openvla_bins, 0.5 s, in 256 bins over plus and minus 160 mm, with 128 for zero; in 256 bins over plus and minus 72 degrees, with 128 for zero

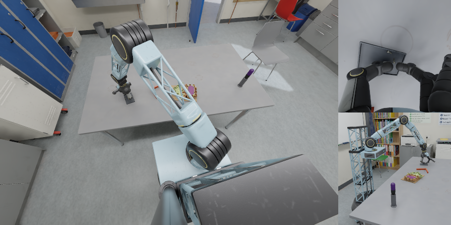R -390 -162 1069, -12 35 93, -63 -75 20, 6, tips 0 -16 158, 30 124 157, 0 13 160, -30 122 160. Base. Camera 875, 0 -48 -88

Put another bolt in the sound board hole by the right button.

133 114 113 128 128 128 10 128 128 128 128 129 127 128 128 128 128 128 128 128 128 128
